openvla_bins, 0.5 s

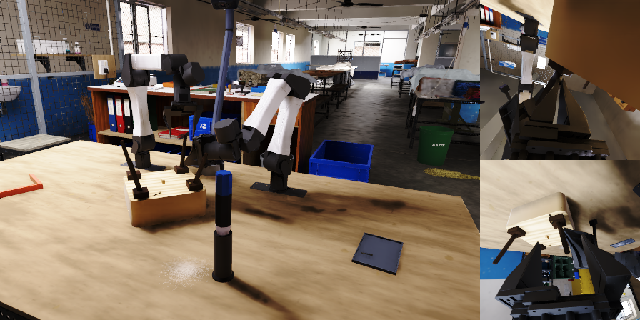R -201 -89 1154, 7 98 -19, 96 -1 27, 74. L -173 10 1102, -88 -3 47, -46 31 -83, 6. Camera 1220, 2 -95 -30

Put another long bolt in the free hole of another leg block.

128 128 128 128 128 128 253 128 128 128 128 128 128 0
